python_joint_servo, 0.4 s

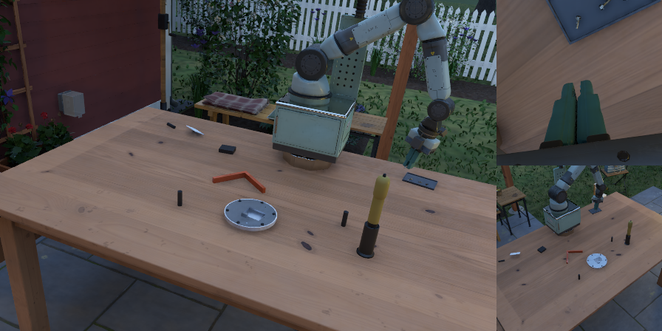R joints -91 49 -7 111 11 34 102, 27 367 87, -3 -22 -97, 44 87 -21, 6. Camera 1514 310 696, -84 -31 -44, -38 92 8
arm.servo_j([-1.591, 0.847, -0.120, 1.941, 0.192, 0.590, 1.788])
arm.gripper.move(0.006)

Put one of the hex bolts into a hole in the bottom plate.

arm.servo_j([-1.457, 0.839, -0.150, 2.011, -0.047, 0.665, 1.449])
arm.gripper.move(0.000)
